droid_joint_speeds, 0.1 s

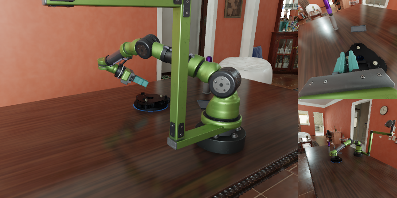R joints -26 68 -20 49 -77 131 -99, 483 7 862, -34 -81 -48, -92 39 0, 13. Camera -494 604 1175, 80 -51 -33, -54 -84 0

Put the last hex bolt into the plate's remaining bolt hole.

[0.01, 0.22, -0.02, -0.21, -0.01, 0.08, -0.06, 1.00]
